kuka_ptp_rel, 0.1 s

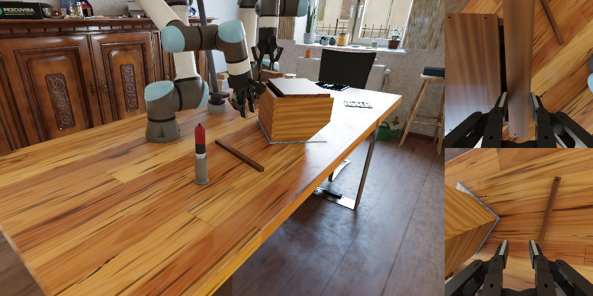R joints -19 -17 131 110 72 -11, 431 -325 179, 5 31 -95, -14 -94 -31, 35. L joints 46 3 98 108 89 1, 334 -65 285, 7 -11 -99, -71 -70 3, 36. Camera 989 -1130 489, -58 69 -43, 77 64 1

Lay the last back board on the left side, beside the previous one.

R: PTP_REL {A1 3.31, A2 1.12, A3 1.03, A4 3.18, A5 3.53, A6 4.94}
L: PTP_REL {A1 0.56, A2 0.06, A3 0.46, A4 -1.29, A5 2.18, A6 0.60}
L: GRIP(26.1)
